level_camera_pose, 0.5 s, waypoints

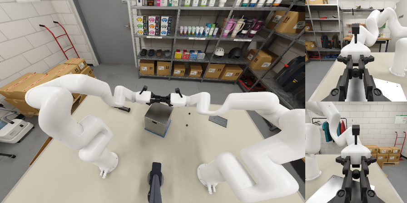R 81 528 517, -99 0 11, 11 0 99, 15. L 31 528 521, 99 0 -12, -12 0 -99, 30. Camera 1568, 0 73 68, 100 0 0
R520632379401500511511500599015 L508632380599500488488500401030

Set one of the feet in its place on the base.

R520632379401500511511500599009 L505632380599500488488500401030
